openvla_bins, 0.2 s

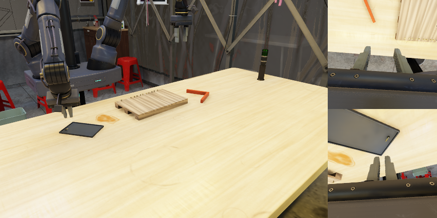R -383 21 978, -13 62 77, -96 11 -25, 10. L 91 -367 1292, 0 92 40, -77 25 -58, 48. Base. Camera 477, 0 -92 -40

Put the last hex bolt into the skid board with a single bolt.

119 140 118 150 167 149 23 128 128 128 128 128 128 110 128 128 128
